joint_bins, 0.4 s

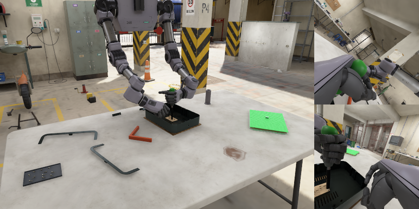R joints 26 -5 52 53 -59 -56, 551 -42 107, -9 46 -88, 73 64 25, 1, tips 16 35 108, 22 58 109, 5 44 74, -11 40 66, -27 38 59. L joints 15 0 56 101 -74 -23, 454 -5 204, -32 -95 4, -95 32 -7, 4, tips 15 -19 127, 19 -33 115, 5 -43 77, -11 -39 75, -26 -36 72. Torso joints 624. Base. Camera 1616 -565 641, -85 39 -37, 42 91 -1

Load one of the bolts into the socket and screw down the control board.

128 128 128 128 128 128 4 128 128 128 128 128 128 128 128 128 128 128 128 128 128 128 130 128 124 129 127 125 0 128 128 128 128 128 128 128 128 128 128 128 128 128 128 128 128 128 128 128
